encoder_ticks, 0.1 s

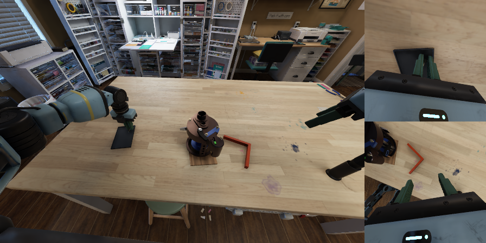R joints 115 74 -63 110 96 -90 2, 498 -373 272, 31 22 -93, 57 -82 0, 64. L joints 111 35 -96 57 90 -77 18, 643 332 19, 0 0 -100, -8 -100 0, 11. Torso joints 373. Base. Head 4 45. Camera 208 6 518, 71 5 -70, 8 -100 0
3354,2889,1334,3296,3140,1029,2066,64,3307,2448,959,2701,3068,1173,2249,11,373,0,0,2048,2098,2556

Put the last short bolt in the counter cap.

3354,2889,1333,3296,3140,1029,2066,64,3308,2449,959,2702,3068,1171,2251,0,373,0,0,2048,2097,2556
